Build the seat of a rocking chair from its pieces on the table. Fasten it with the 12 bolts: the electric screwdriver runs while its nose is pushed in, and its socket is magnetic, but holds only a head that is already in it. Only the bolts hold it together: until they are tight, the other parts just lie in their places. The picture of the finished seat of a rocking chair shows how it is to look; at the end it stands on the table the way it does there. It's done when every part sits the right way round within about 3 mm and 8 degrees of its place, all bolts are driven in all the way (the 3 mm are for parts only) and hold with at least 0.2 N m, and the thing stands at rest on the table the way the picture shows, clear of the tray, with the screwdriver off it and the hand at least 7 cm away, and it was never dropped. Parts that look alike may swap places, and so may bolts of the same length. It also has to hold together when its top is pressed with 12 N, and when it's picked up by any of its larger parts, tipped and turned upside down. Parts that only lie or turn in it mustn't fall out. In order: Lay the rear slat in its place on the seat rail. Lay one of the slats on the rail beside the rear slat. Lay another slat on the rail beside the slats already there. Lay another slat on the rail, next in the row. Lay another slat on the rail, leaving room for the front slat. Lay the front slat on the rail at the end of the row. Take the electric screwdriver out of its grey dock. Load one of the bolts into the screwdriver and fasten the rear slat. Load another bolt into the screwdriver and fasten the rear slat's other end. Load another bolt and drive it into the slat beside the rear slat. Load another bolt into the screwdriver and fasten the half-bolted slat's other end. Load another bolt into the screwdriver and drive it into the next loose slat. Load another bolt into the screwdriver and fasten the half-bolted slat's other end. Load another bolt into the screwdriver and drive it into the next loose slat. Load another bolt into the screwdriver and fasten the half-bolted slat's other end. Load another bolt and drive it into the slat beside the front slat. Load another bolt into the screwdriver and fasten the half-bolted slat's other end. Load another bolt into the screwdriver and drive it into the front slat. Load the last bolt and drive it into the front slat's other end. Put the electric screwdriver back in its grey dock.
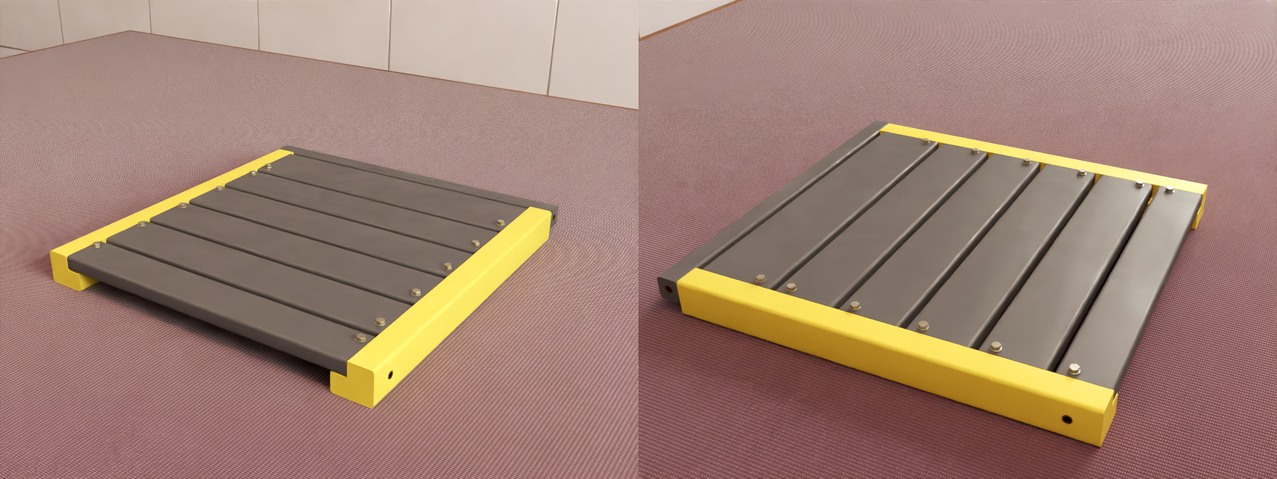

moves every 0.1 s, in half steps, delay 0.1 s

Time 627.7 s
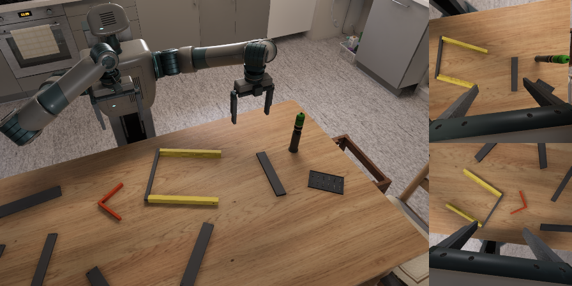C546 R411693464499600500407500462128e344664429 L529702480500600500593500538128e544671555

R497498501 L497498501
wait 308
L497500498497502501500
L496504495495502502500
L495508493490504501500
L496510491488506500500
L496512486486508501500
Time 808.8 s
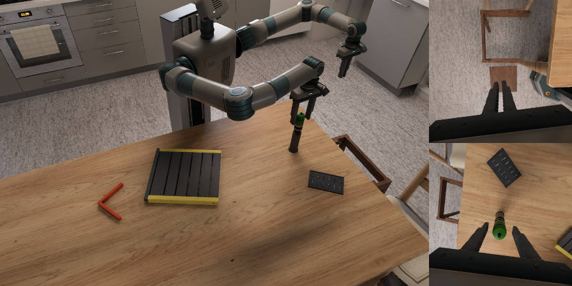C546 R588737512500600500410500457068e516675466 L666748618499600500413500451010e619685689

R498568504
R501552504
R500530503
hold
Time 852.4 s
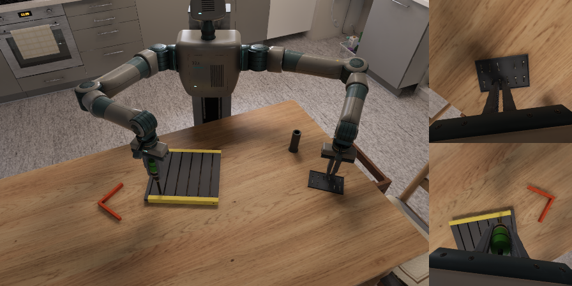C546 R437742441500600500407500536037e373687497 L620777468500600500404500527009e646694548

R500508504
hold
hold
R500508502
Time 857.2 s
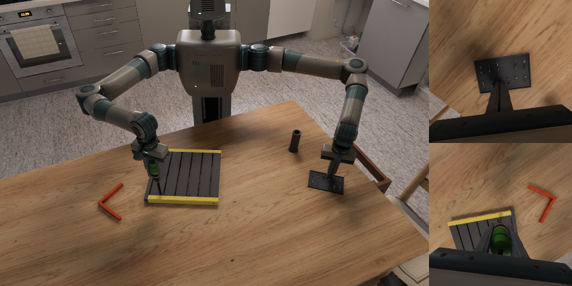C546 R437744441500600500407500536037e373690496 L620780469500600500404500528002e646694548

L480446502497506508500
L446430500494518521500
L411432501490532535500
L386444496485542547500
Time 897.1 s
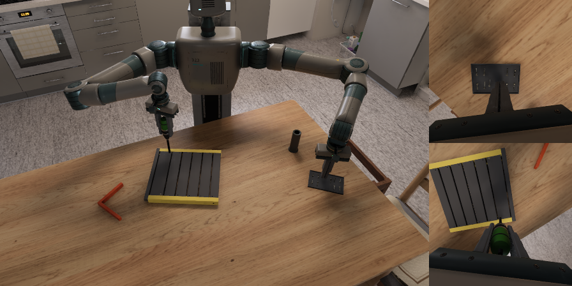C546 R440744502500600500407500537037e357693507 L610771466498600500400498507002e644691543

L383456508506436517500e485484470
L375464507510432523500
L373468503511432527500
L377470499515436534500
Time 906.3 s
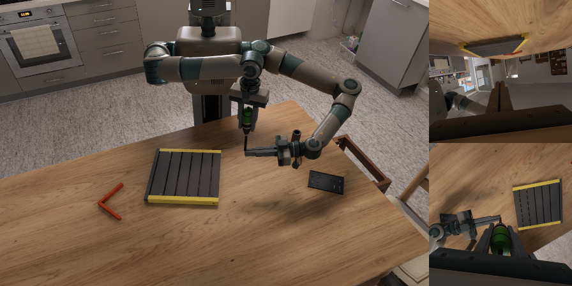C546 R525703467500600500407500536037e445653492 L524737467401511502498500400002e638709534

L498506502
L498504504
R498498504
hold
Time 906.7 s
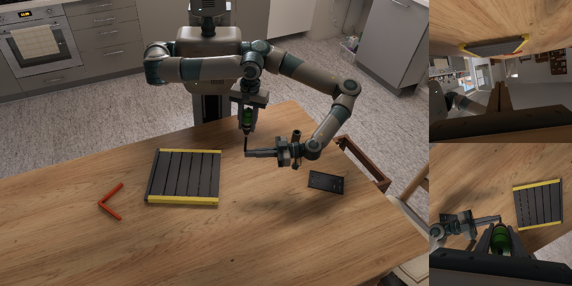C546 R525704467500600500407500536037e445654492 L524738467401510502498500400002e638710534

hold
hold
hold
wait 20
L498500502500500498514
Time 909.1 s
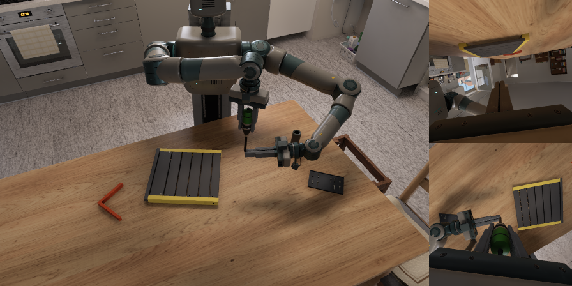C546 R525704467500600500407500536037e445654492 L524738467401510502498500400002e638710534

L498500502500500498508
hold
hold
L504498502498500500500
L522500502496502498500
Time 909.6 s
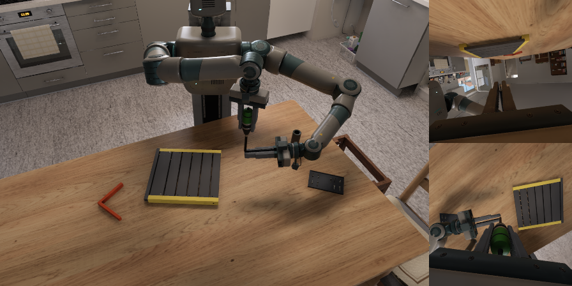C546 R525704467500600500407500537037e445654492 L524739467401511502498500400009e638710534

R491498505 L546504503489506493500
R477504512 L568514505474512481500
R454510521 L582524506461520470500
R426520535 L588530507450524461500
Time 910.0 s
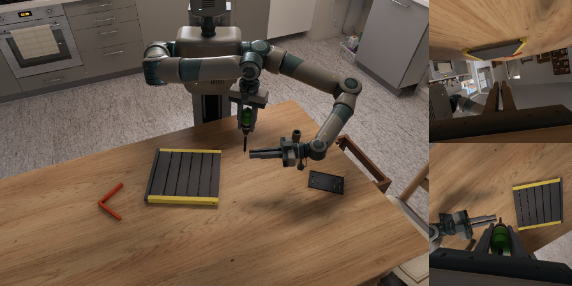C546 R523705468500600500407500537037e441654491 L533740467402518505493491401009e640707536

R405526545 L588534509446528456500
R392530549 L586534507446528456500
R388528551 L586536507446530456500
R390528553e389516503 L584536505448532456500e507470509
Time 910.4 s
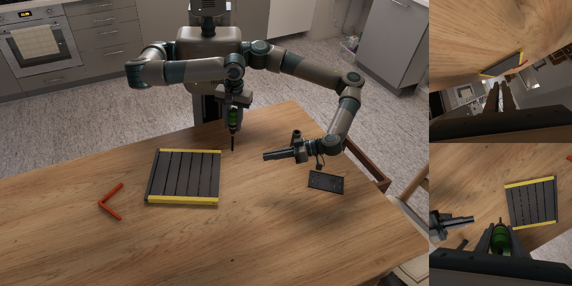C546 R507710474501600499407501536037e421657489 L548747468411544511472465411009e641702539

R392530555 L584534507450534455500
R390530555 L588534507452538455500
R390530555 L592534509454540457500
R390532555e393522519 L594534510458544458500
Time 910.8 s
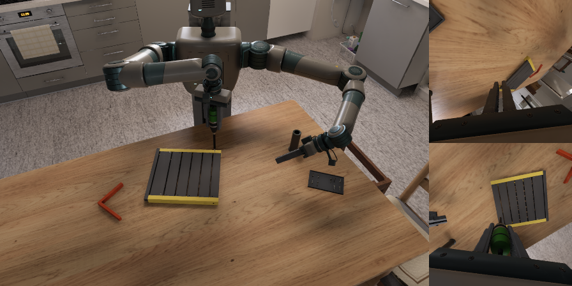C546 R489716483501600500407501536037e402660491 L563753469428568511444451433009e643698542

R392536557 L594532510460548458500
R390534555 L594532508464550456500
R388534553 L594532506468554457500
R386530551e391528545 L592530505472554457500
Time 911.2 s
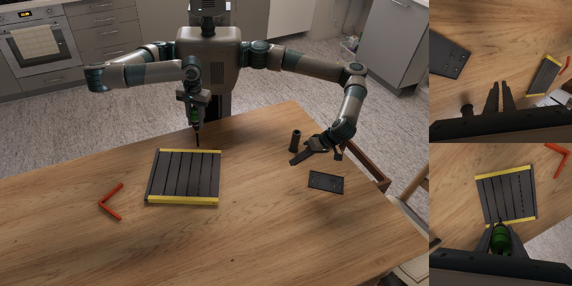C546 R470722492501600500407501536037e383664496 L580759470450586510418456464009e644695543

R393536547 L590528507474556455500
R418546538 L590526509476556455500
R447552527 L588528507476556455500e503490508
R474544515 L588540503478554458500
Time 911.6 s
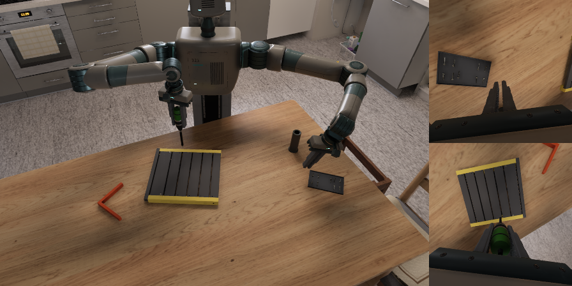C546 R453730500501600500407501537037e368670502 L596764471477597508403477500009e645695545

R491530507 L580550500480548462500
R498516504 L554556502487534473500
R498504504 L526550501
L506532501497506494500
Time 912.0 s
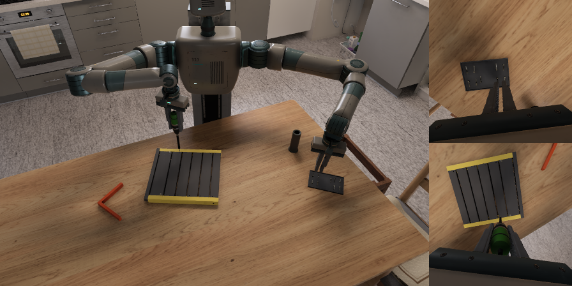C546 R452735501500600500407500537037e367673502 L609773471498600501404498527009e645696547

hold
hold
hold
L498496502500500500500
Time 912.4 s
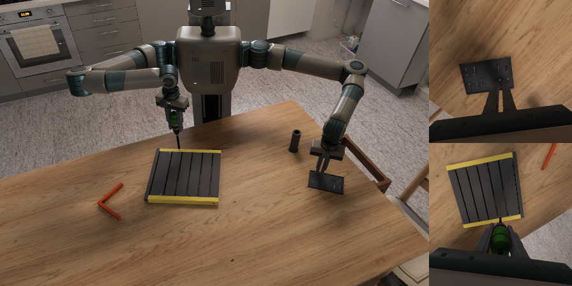C546 R451735501500600500407500537037e367673502 L609776471500600500404500528009e645696547

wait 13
R498502502
R498506504
R498510504
R498510504
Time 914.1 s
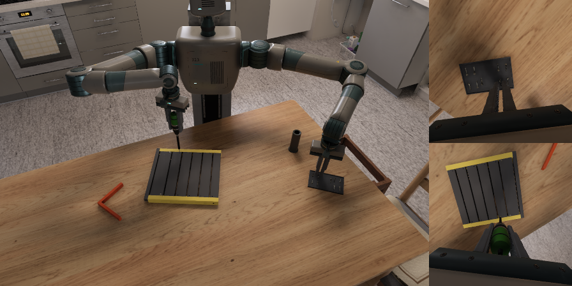C546 R451736501500600500407500536037e367674502 L609776471500600500404500528009e645696547

R498508502
R498508502
R500506502
R500506502
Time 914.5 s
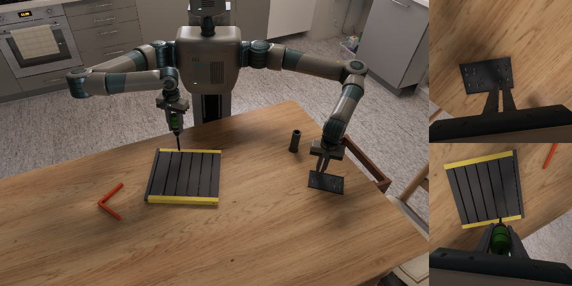C546 R451739501500600500407500537037e367675502 L609776471500600500404500528009e645696547

R500506502
R498506502
R498506502
R498506502
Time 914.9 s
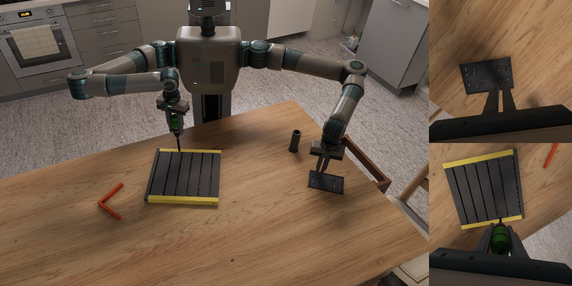C546 R451740501500600500407500537037e367676501 L609776471500600500404500528009e645696547

R498506502
R498506502
R498506502
R498508502
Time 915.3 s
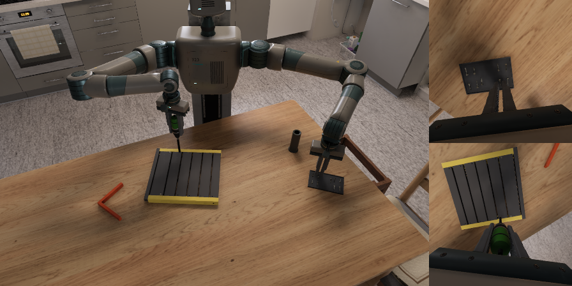C546 R451741501500600500407500537037e366677501 L609776471500600500404500528009e645696547

hold
hold
R498506502
hold
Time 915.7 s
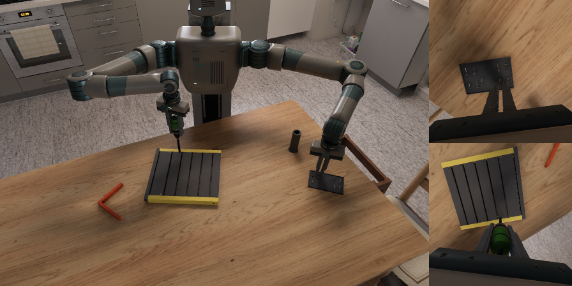C546 R451742501500600501407500537037e366677501 L609776471500600500404500528009e645696547

hold
hold
hold
hold
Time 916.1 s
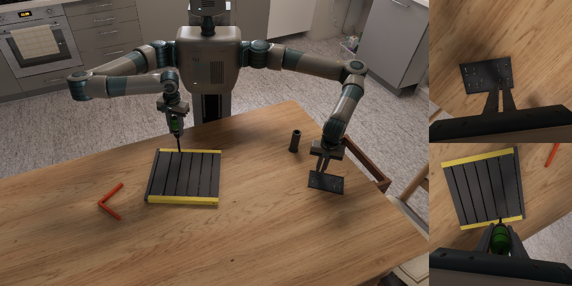C546 R451742501500600501407500537037e366678501 L609776471500600500404500528009e645696547

hold
Re516622480
R498506502 Le498500496
hold
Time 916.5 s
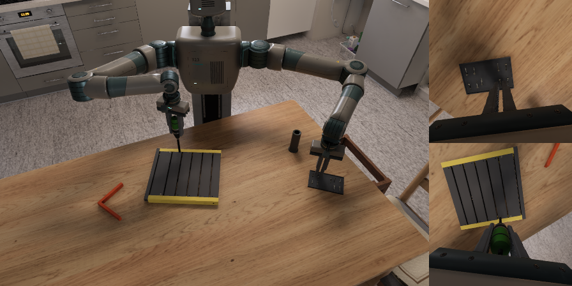C546 R452742501500600500407500536037e368688499 L609776471500600500404500528009e645697547

hold
R498508502
hold
R498508502
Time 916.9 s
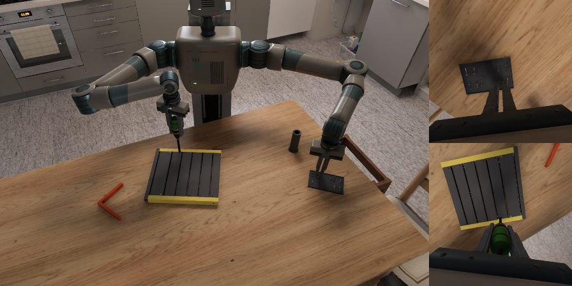C546 R451742501500600501407500537037e368692499 L609776471500600500404500528009e645696547

hold
hold
L498498502
R498508502
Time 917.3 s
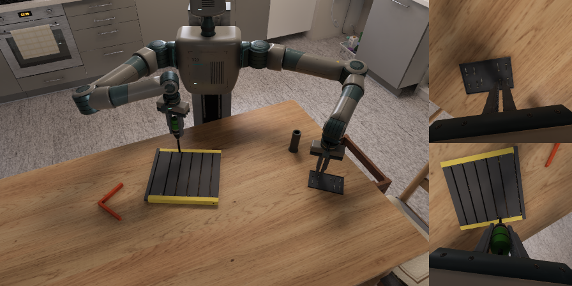C546 R451742501500600501407500537037e368692499 L609776471500600500404500528009e645696547

hold
hold
hold
hold
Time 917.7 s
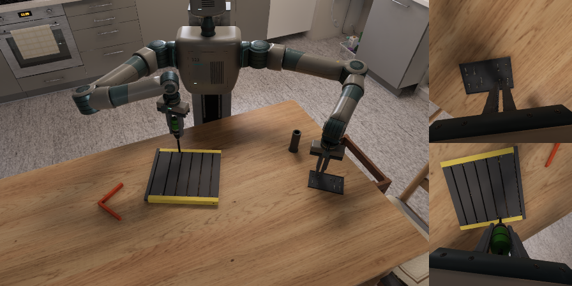C546 R451743501500600501407500537037e368692499 L609777471500600500404500528009e645696547

R498508502
hold
hold
hold
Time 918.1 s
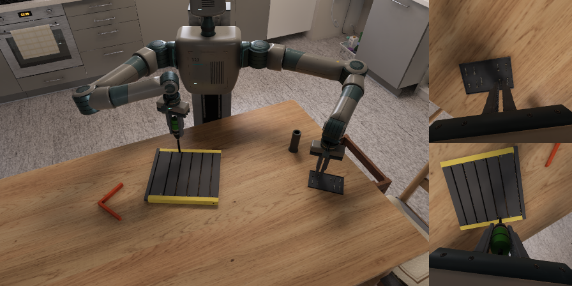C546 R451743501500600501407500537037e368692499 L609777471500600500404500528009e645696547

L500502502
L502506504
R498508502 L504510504
L502510504
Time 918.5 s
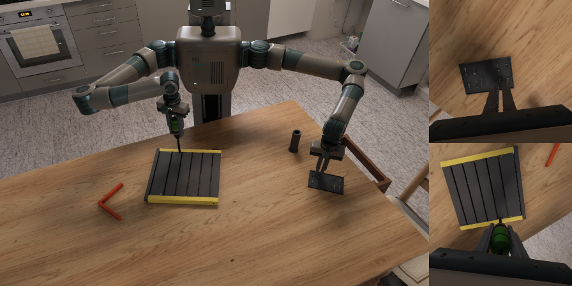C546 R451743501500600501407500537037e368692499 L609777471500600500404500528009e645696547

L500510504
L498508502
L498506502
R498508502
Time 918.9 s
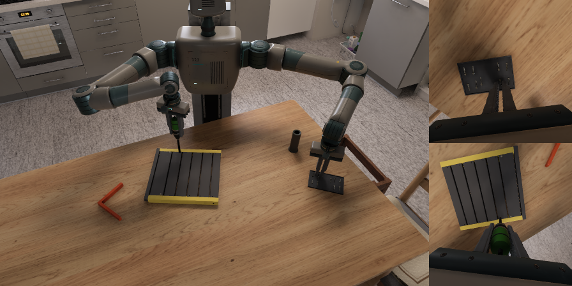C546 R451743501500600501407500537037e368692499 L609779472500600500404500528009e645697547

hold
hold
hold
R498508502
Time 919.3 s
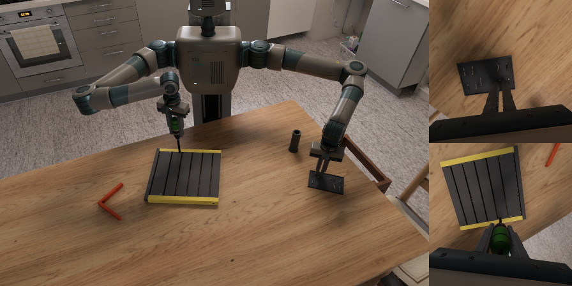C546 R451743501500600500407500537037e368693499 L609780472500600500404500528009e645697547

hold
hold
L498498502500498500491
hold
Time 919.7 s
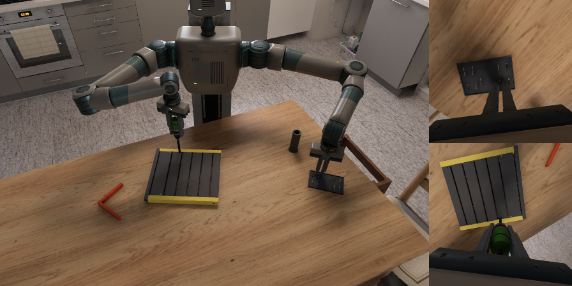C546 R451743501500600500407500537037e368693499 L609780472500600500404500528009e645697547

hold
R498508502
L498490502
L496470502500502500500
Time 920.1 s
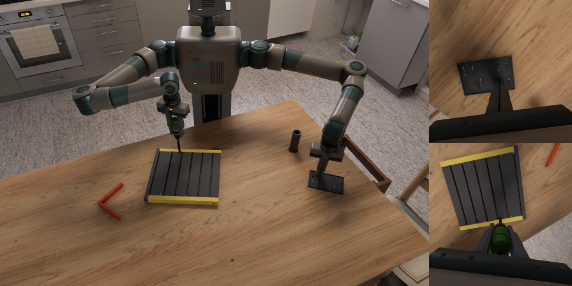C546 R451743501500600500407500537037e368693499 L609780472500600500404500528001e645697547

L482448498497508508500
L450432495492520521500
L418432492488532537500
L394444493485542549500
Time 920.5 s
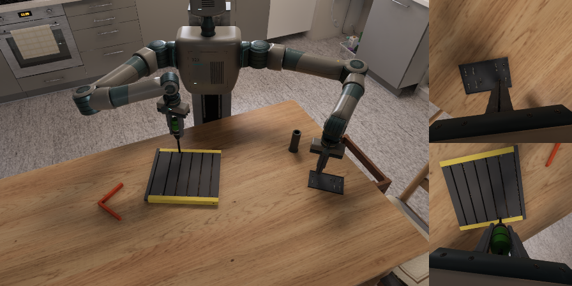C546 R451744501500600501407500537037e368693499 L605771471493600498406494534002e646695549

R498508502 L382458494484548555500
L376466493482550556500
L374466491478548558500e497510492
L374466489476546558500
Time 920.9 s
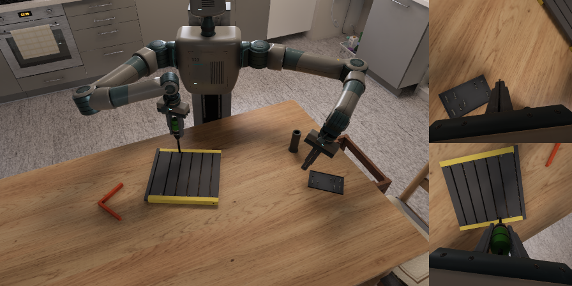C546 R451744501500600500407500536037e368693499 L585764470461592495425472560002e646697550

L376464491472544559500
L378462496468542559500
R498508502 L377460499464538559500
L377456499460534558500
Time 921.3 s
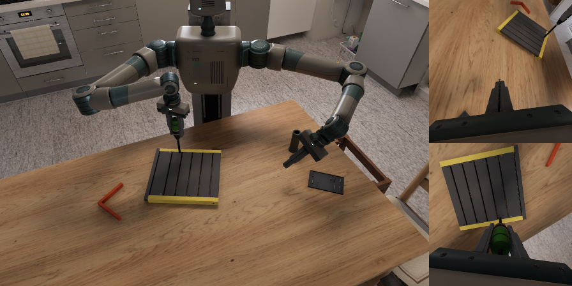C546 R451744501500600500407500536037e368693499 L564758469431573496456463582002e645701548

L378454496458530558500
L378456494456528558500e481550466
L380456492454526558500
L382458494454524558500
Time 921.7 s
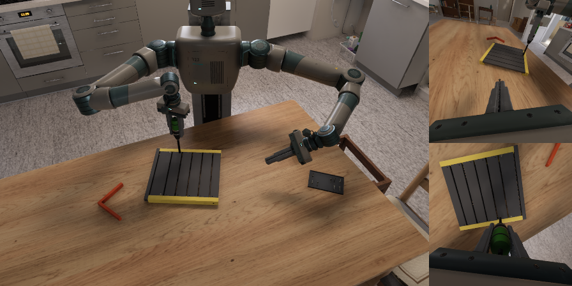C546 R452744501500600500407500537037e368693499 L543751468410544496484476596002e643709543

L396458497458520554500
L419460502467516543500
L445466502477510530500
L472478503488506517500
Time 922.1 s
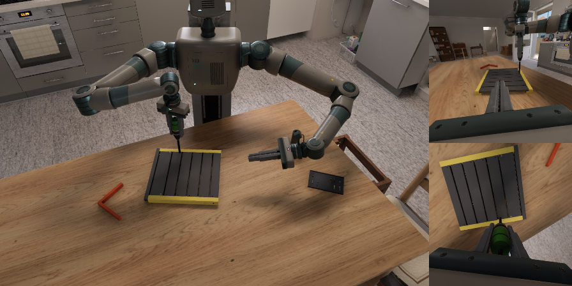C546 R451744501500600501407500537037e368693499 L526744467401516501500496600002e637720537

hold
hold
hold
hold
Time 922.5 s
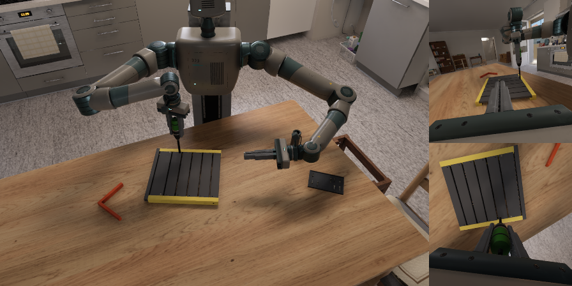C546 R452744501500600500407500537037e369693499 L524742467401511502502500600002e637721536

hold
hold
hold
hold
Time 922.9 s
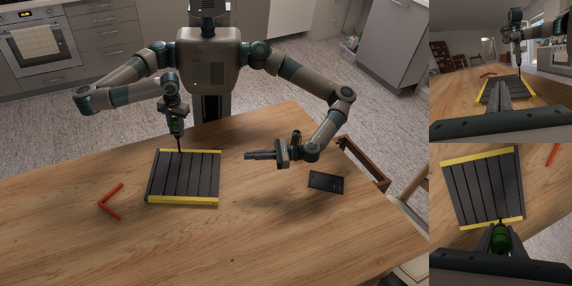C546 R452744501500600500407500537037e369693499 L524742467401511502502500600002e637721536

hold
hold
hold
hold
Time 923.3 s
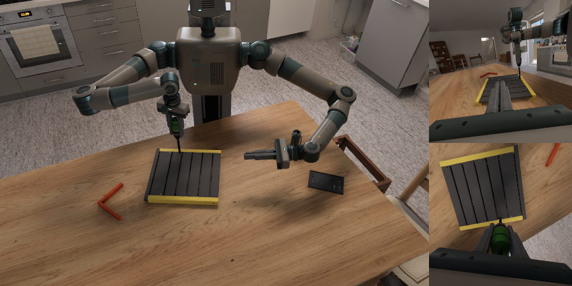C546 R451744501500600500407500537037e368693499 L524742467401511502502500600002e637721536

hold
hold
hold
hold
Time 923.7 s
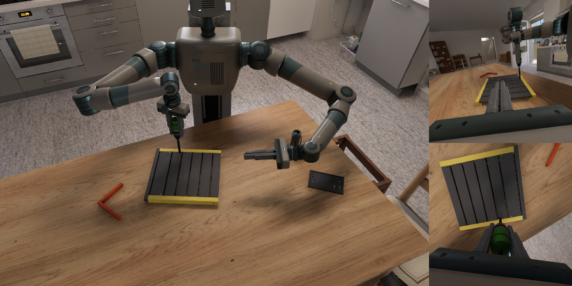C546 R452744501500600500407500537037e369693499 L524742467401511502502500600002e637721536

hold
hold
R498500502 L498498500
R498490502e496480504
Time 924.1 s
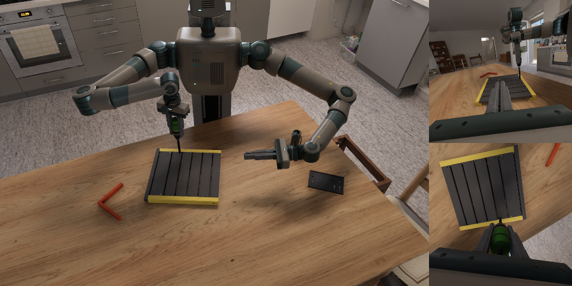C546 R451744501500600500407500537037e368693499 L524742467401511502502500600002e637721536

R498470502e495454506 L498496500e496496496
R502452500
R525434489e527438489 L500494502
R557426478 L500498502
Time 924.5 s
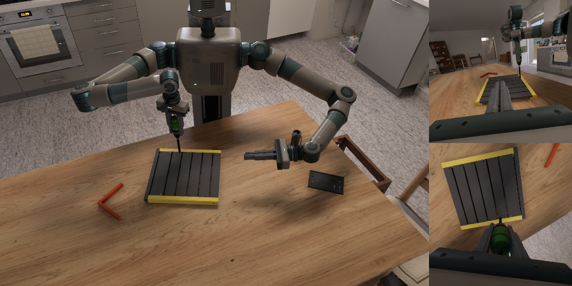C546 R452738501500600500407500537037e369685498 L524742467401511502502500600002e637721536

R584428462 L500498500
R597432454e596440462 L498496498
R603440452e598428470
R605446455 L496494500
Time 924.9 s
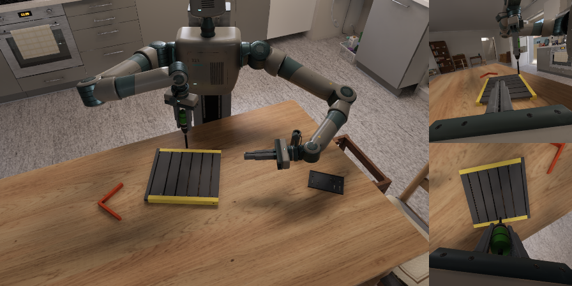C546 R466727494500600501407499536037e385674492 L524742466401511502502500600002e636721536

R609446455e607446477
R611444453
R612444447
R610446447
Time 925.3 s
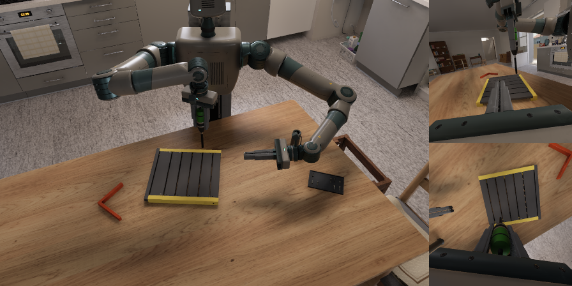C546 R485718485500600501407499537037e405665488 L524741466401511502502500600002e636721535

R608448449e613448499
R608450449e614442508
R610450451
R612452451
